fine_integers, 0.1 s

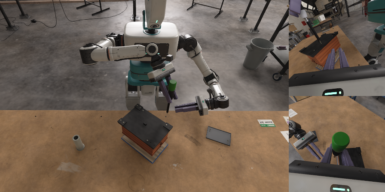R 484 93 1115, 51 41 -76, 62 -79 0, 30. L 410 153 946, -2 -96 -27, -97 8 -21, 16. Base. Camera 1087 -64 1767, -69 2 -72, 1 100 2
48354,9307,111473,-25956,-8946,-9652,2951,41030,15272,94642,12553,-16029,11925,1567,0,0,0

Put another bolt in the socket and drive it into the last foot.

52796,9935,111461,-26184,-8446,-9889,48,41507,18812,92558,11841,-19223,11794,1567,0,-14,-5
